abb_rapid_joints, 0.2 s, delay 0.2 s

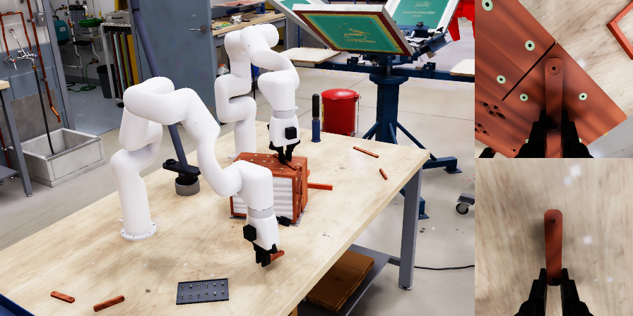R joints 7 23 -4 118 2 40 -73, 572 -299 56, 0 0 -100, 96 -26 0, 16. L joints 27 0 9 118 0 62 7, 438 55 220, 0 0 -100, 49 87 0, 16. Camera 1299 -1315 907, -57 73 -39, 80 59 -7
T_ROB_R: MoveAbsJ [7.1,22.6,-3.8,118.0,2.5,39.6,-73.1], vmax, fine, tool0;
T_ROB_R: g_MoveTo 16.2;
T_ROB_L: MoveAbsJ [26.7,0.2,9.2,118.1,0.0,61.7,6.8], vmax, fine, tool0;
T_ROB_L: g_MoveTo 16.5;

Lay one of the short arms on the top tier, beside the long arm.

T_ROB_R: MoveAbsJ [7.1,22.6,-3.9,118.0,2.5,39.6,-73.1], vmax, fine, tool0;
T_ROB_R: g_MoveTo 0.0;
T_ROB_L: MoveAbsJ [26.8,0.5,9.3,117.8,-0.1,61.7,7.0], vmax, fine, tool0;
T_ROB_L: g_MoveTo 30.6;
